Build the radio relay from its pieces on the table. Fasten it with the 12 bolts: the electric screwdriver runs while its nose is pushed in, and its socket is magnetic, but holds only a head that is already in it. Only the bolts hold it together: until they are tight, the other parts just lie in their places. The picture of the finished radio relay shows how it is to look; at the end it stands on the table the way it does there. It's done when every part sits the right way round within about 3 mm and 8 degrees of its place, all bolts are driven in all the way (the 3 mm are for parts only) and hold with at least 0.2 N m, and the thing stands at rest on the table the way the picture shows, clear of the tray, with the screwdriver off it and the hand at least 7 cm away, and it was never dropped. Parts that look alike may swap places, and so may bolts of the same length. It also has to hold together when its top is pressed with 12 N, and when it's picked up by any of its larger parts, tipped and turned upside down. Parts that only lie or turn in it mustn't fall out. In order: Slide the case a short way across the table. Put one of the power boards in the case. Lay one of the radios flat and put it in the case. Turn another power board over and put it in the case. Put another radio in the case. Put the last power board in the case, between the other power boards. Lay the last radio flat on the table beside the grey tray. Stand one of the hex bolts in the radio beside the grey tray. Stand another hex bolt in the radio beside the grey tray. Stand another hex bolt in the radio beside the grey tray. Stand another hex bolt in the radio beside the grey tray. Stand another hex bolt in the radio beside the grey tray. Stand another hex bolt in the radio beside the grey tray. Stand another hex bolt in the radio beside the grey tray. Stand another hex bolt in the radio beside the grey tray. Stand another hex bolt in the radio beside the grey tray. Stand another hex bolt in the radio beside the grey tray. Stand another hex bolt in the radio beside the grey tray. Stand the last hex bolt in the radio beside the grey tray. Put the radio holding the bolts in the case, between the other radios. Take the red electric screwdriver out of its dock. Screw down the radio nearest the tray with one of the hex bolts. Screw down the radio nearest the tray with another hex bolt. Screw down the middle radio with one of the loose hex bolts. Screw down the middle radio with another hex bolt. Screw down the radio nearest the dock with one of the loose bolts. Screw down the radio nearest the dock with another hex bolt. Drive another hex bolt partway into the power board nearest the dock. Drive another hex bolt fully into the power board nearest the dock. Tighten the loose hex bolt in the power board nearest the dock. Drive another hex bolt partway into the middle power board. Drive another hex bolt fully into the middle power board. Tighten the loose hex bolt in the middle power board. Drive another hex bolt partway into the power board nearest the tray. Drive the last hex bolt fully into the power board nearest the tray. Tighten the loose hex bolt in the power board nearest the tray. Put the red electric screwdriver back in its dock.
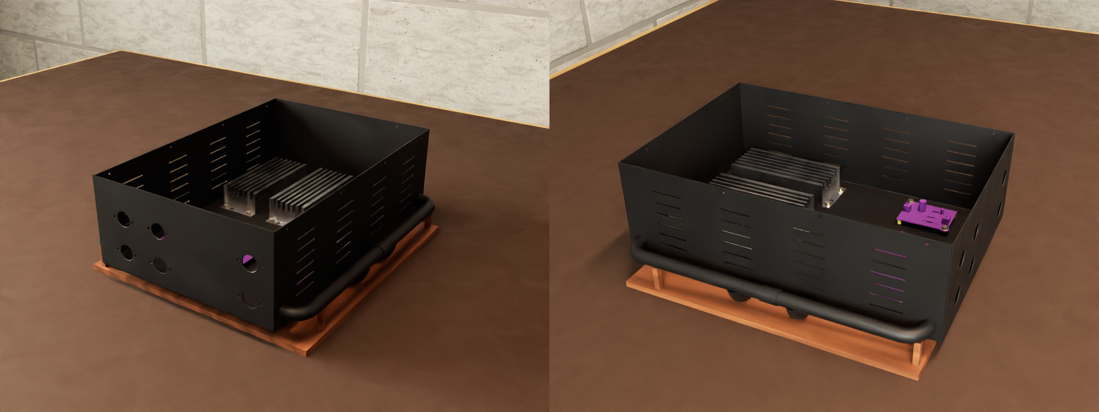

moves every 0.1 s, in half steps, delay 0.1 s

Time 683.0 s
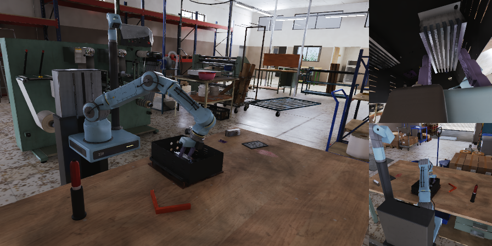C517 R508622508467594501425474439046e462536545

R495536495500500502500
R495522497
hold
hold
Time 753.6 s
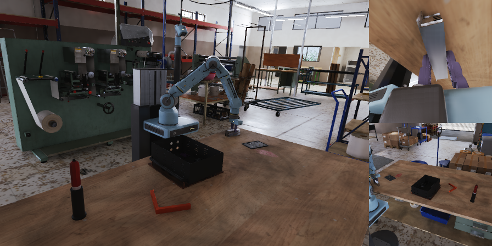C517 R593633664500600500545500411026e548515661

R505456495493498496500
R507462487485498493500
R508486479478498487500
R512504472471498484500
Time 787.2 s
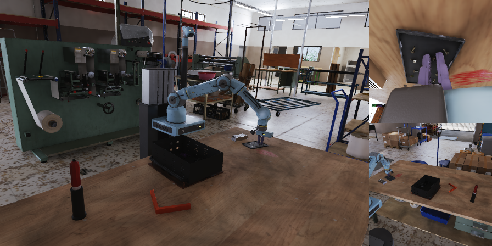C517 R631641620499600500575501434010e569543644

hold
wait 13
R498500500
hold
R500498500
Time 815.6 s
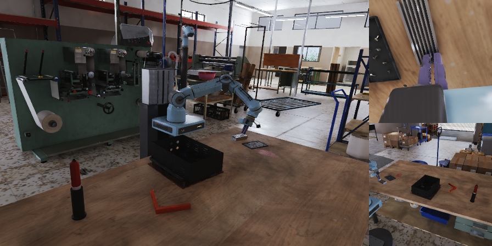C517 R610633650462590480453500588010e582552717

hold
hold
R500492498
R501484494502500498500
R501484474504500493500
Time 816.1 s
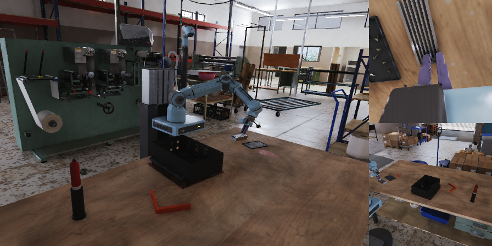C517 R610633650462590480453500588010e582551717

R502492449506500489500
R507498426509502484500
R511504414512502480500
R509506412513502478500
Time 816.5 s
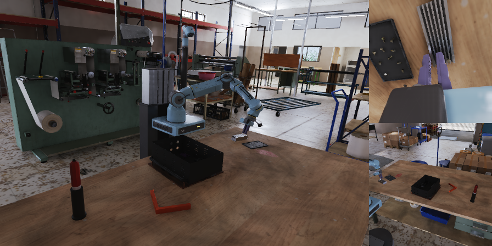C517 R611631640470594484453500588010e583547707

R507508412511500478500
R508508408511500478500
R510508408511500478500
R511506416510502480500
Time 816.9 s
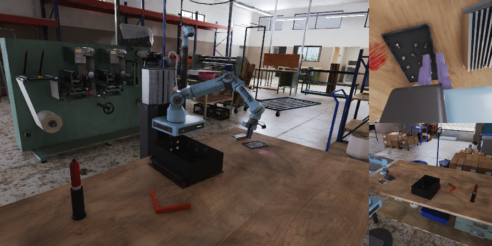C517 R613633620485599493454499589010e583545686

R507504432510502482500
R506504450507500487500
R502502468504500493500
hold
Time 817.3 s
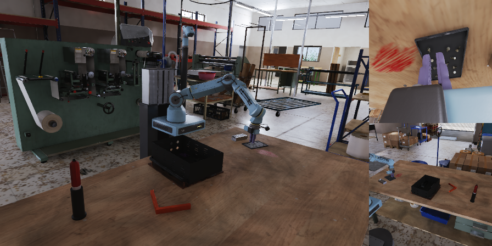C517 R614634605498600500454499589010e580546669

R497500495500500498500
R500500500
hold
hold
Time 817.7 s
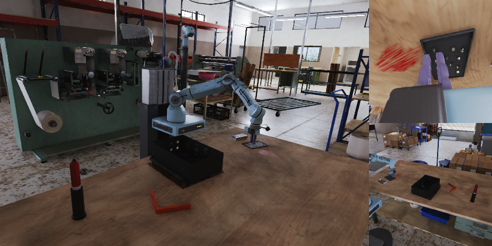C517 R615634603500600500454500589010e580546667

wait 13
R500502500
R500510502
R500516502
R500522502
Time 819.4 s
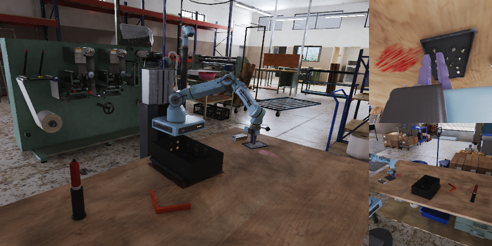C517 R615635603500600500454500589010e580547667

R500522500500502500500
R500518500
R500512500
R500510502
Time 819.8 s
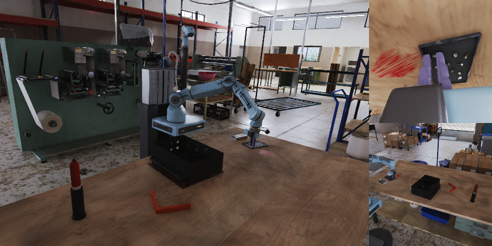C517 R615639603500600500455499589010e581549667

R500508500
hold
R500500500500500500497
hold
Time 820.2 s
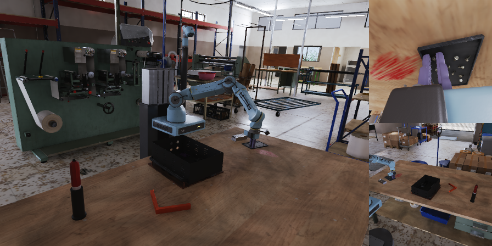C517 R615641603500600500455500589010e581550666

hold
R500500500500500500497
hold
hold
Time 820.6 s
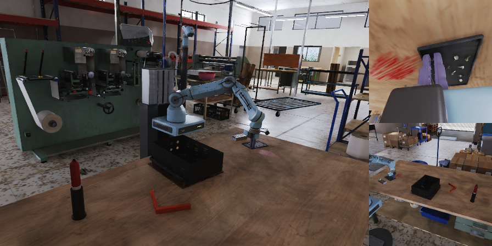C517 R615641604500600500455499589006e581550666

hold
hold
hold
Re485482481
hold
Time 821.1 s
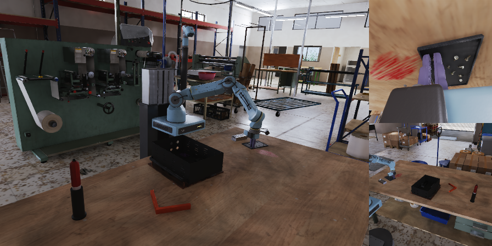C517 R615641604500600500455499589006e581550666

hold
hold
hold
hold
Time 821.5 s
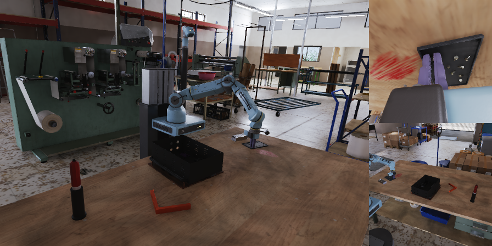C517 R615641604500600500455500589006e579548664

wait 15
R500496500
R500486500
R498476512497500504500
R495472536494498509500
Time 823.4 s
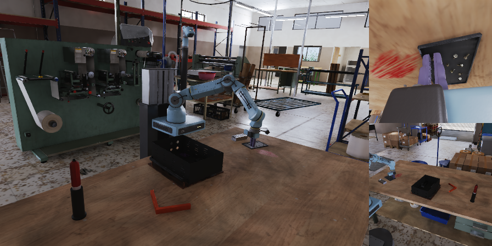C517 R614639604499600500455500589006e579547664

R492474562491496515500
R486482579490498520500
R482486588489498524500
R479488596487496526500
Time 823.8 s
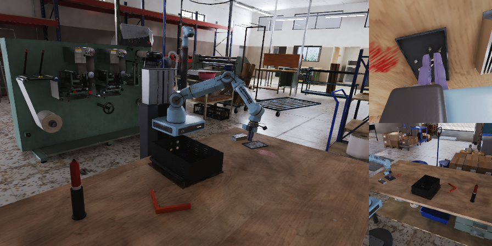C517 R612634618487599494454500589006e580542678

R479490594487496524500
R479492594487498524500
R480492588487498524500
R485492573490498520500
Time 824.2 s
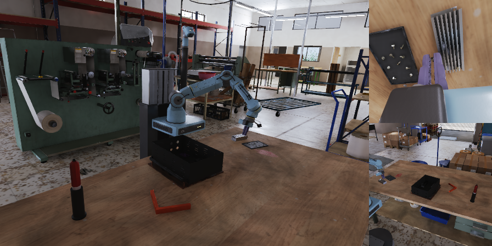C517 R607631638471594483451500587006e581542701

R492498551493498513500
R495510525496500507500
R498516510
R500514502
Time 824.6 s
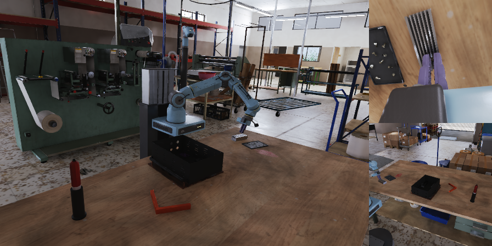C517 R606632648463590479451500587006e580544713

R500506500
hold
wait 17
R502502500
hold
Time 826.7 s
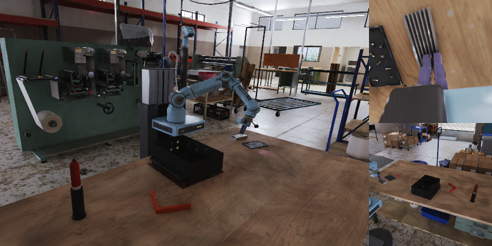C517 R606633648463590479451500587006e580545713

R502502500500498498500
hold
R500500500500500500500
hold
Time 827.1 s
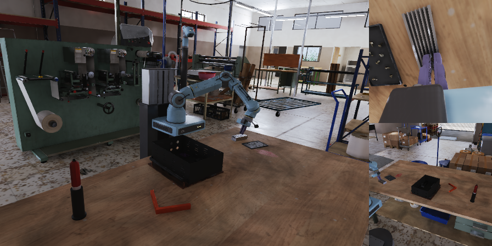C517 R606634648463591479450500587006e580545713

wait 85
R500500500500500500504
hold
hold
hold
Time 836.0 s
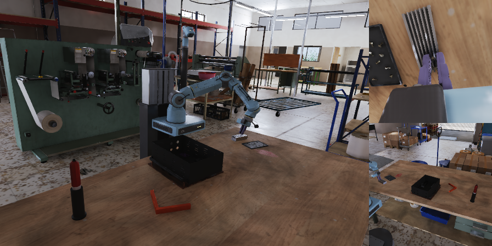C517 R606634648463591479450500587009e580545713

R500496500
R502488498
R506482489500504498500
R510488471504512493500
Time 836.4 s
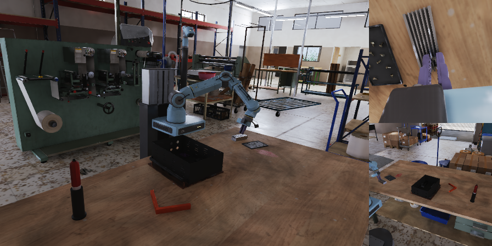C517 R606632648463591479450500587010e580545713

R515496454507520487500
R519504445507526483500
R522506441507530483500
R522506439506530481500
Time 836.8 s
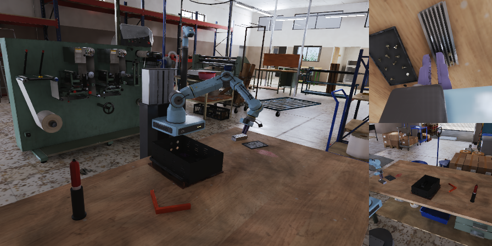C517 R609631639469594487463500593010e582544702

R523504437504528480500
R523504435504530480500
R525506438504528480500
R524508440502528478500
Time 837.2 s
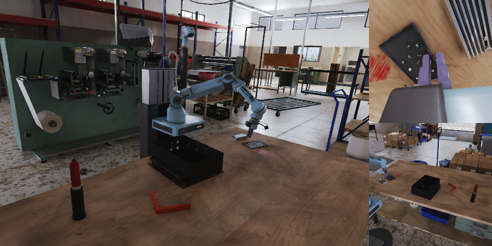C517 R615632625480598497485500599010e583547688

R522506441500528480500
R519506445500524482500
R515504454499520485500
R510504469500514490500
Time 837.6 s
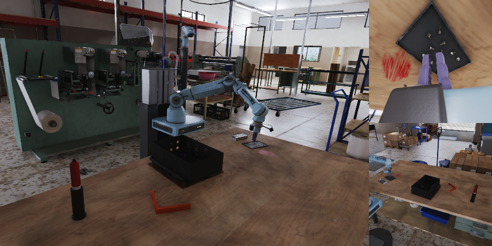C517 R619633612494600500505500600010e583550676

R507504483499508494500
R504502493
R500500498
hold
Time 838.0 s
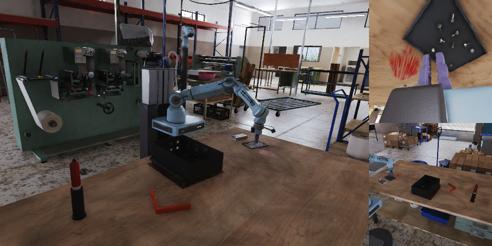C517 R621634608499600500512500599010e583551672

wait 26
R500502500
R500510500
R500520500500498500500
R500524500
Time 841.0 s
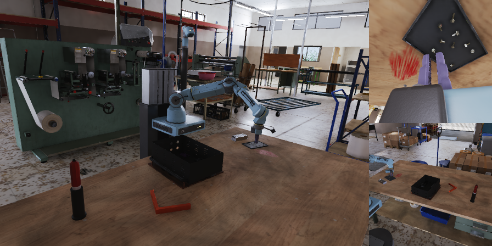C517 R621635608499600500512500599010e583552672

R500522500500498500500
R500518500
R500514500
hold
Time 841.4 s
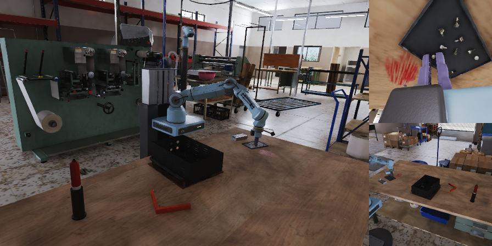C517 R621640608499600500511500599010e584554672

R500502500500500500497
hold
hold
R500500500500500498497
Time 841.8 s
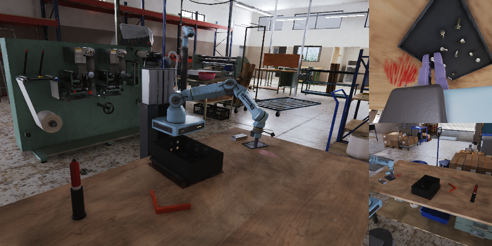C517 R621641608499600500511500599006e584555671

hold
hold
hold
hold
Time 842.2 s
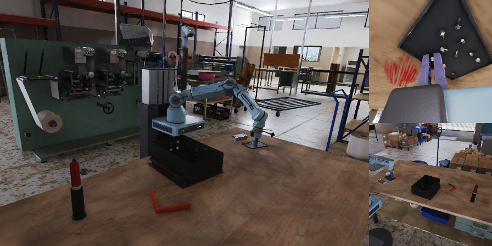C517 R621641608500600500511500599006e584555671

hold
Re493488486
hold
hold
hold
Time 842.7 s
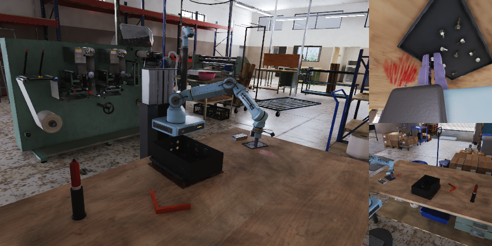C517 R621641607500600500511500599006e583553670

hold
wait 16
R500498500
R500488500
R500478502500498502500
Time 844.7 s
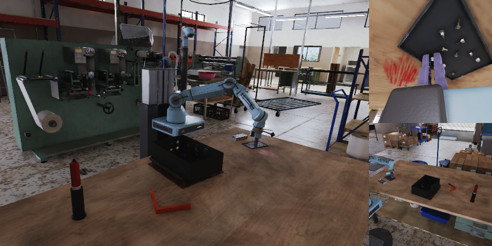C517 R621641608500600500511500599006e583553670

R492474519500490508500
R484476540502482513500
R475482554501476516500
R471488562500472520500
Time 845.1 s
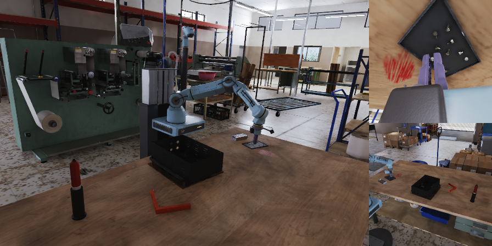C517 R619636612495600500503500600006e582549674

R469492565498470522500
R467490563496470522500
R467490563495470524500
R469492563495470524500
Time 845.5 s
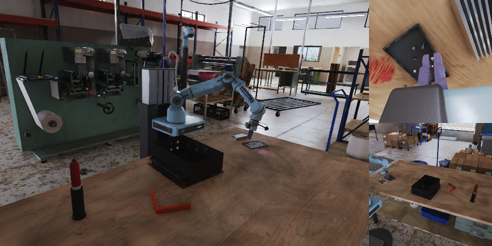C517 R612633625481598496481501598006e582544686

R469492565494470521500
R469490561492472519500
R473492552493474517500
R477496542493480515500
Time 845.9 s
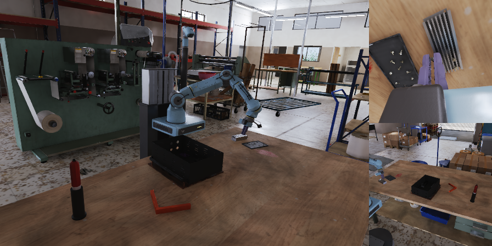C517 R606631639468594485460500592006e580540701

R487506526496488509500
R496516511
R499516504500498502500
R500510502
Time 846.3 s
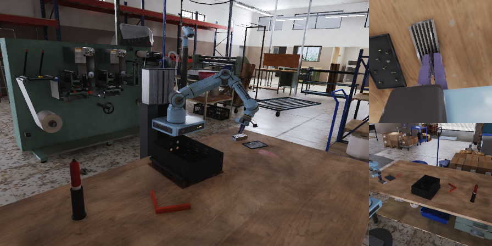C517 R603632645463591479451500587006e579541709

hold
hold
hold
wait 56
R500500500500500500504
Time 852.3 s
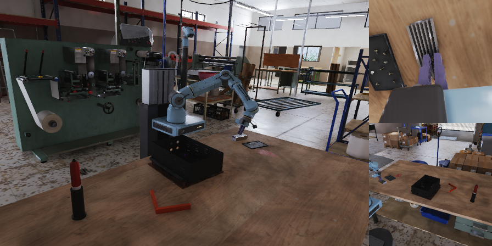C517 R602633645463590479450500587006e579541709

hold
hold
hold
hold
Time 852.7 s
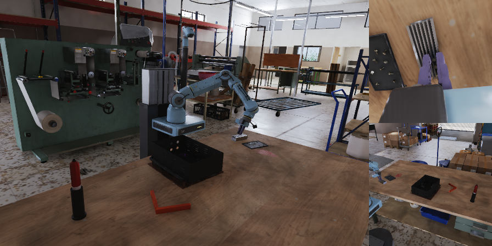C517 R602633645463590479450500587010e579541709

R500492498
R504484493500502500500
R512484482503510495500
R520492473506518491500
R524500462507524487500
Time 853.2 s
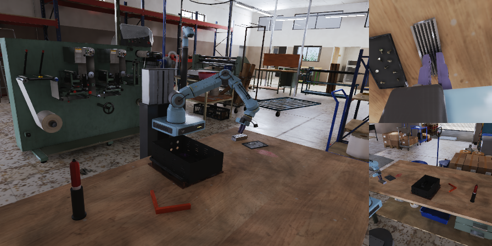C517 R604631644464591481453500588010e579540707

R529506457505528485500
R532506453505530483500
R531506455505530483500
R531506455504530482500
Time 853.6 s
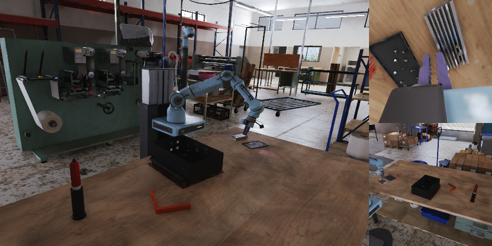C517 R610631635471595491472500596010e581543695

R533506456504530482500
R533504456502530482500
R534506454501530484500
R534506454499530484500
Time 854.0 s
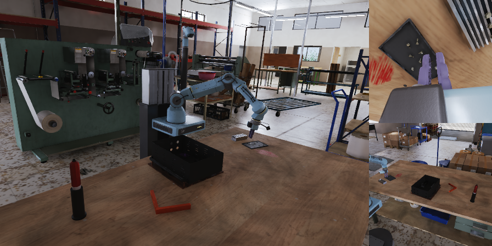C517 R617633625482598499495500600010e583546684

R532506453499528484500
R529504457497526483500
R526506462497524485500
R517506477498516489500
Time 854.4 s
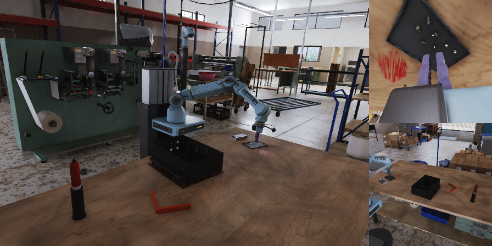C517 R624634615494600501517500599010e583551675

R511504486499508494500
R504500493498504498500
R500500498
hold
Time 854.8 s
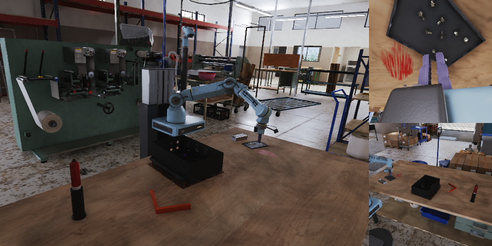C517 R627635611499600500525500597010e583553673

hold
R500500500
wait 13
R500502500
R502510500
R502520500500502498500
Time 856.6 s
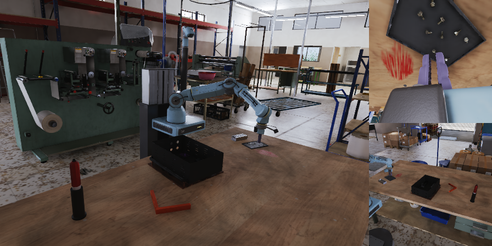C517 R627635611499600500525500597010e583553673

R502522500
R500520502500502500500
R500516502
R500512500
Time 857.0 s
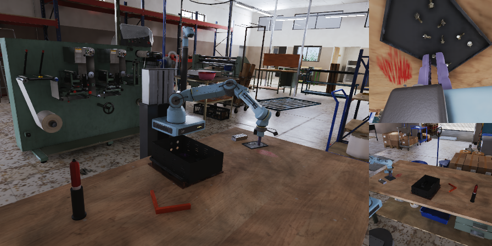C517 R627639611500600500527500596010e584556673

R500506500
R500502500500500500497
hold
hold
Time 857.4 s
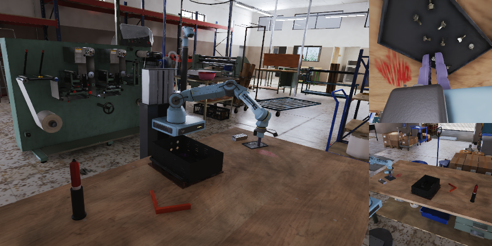C517 R627641611500600500527500596007e584557673

R500500500500500500497
hold
hold
hold
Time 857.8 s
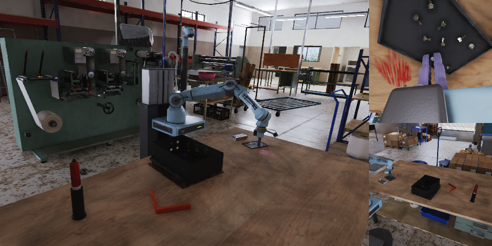C517 R627641611500600500527500596006e584557673

hold
hold
Re496488489
hold
hold
